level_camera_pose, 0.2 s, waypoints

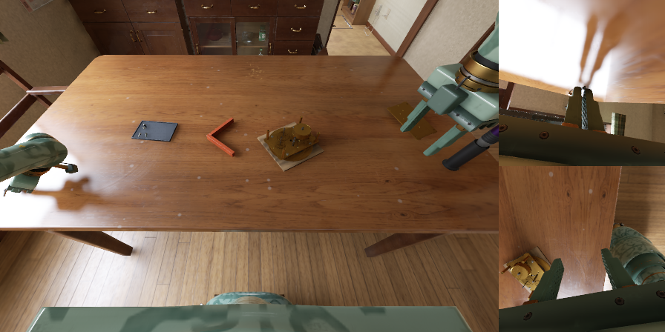R 344 286 270, -1 100 0, 25 0 -97, 56. L -707 520 284, -77 60 -21, 27 0 -96, 4. Base. Head 0 55. Camera 535, 0 82 57, 100 0 0
R586571318499600500525500403056 L323630321423560479527500404004 B500500500 E500500

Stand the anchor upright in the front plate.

L323630321423560479527501404000
